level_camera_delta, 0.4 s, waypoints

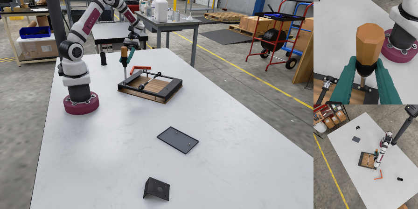R -166 382 1080, -26 56 -79, -95 -2 31, 30. Camera 575, 1 52 86, 100 -1 0

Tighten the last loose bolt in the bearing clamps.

R514502491504498508471
